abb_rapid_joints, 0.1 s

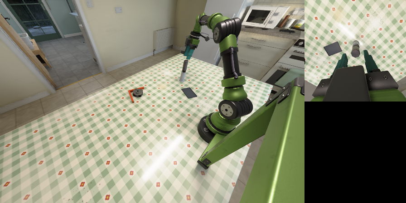R joints 25 38 -24 61 -9 103 -131, 426 -290 224, 9 12 -99, 79 -62 -1, 52. Camera 38 445 547, 50 -47 -73, -69 -73 0
MoveAbsJ [24.7,37.6,-24.1,61.3,-9.2,103.0,-130.7], vmax, fine, tool0;
g_MoveTo 51.6;

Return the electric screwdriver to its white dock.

Stop;
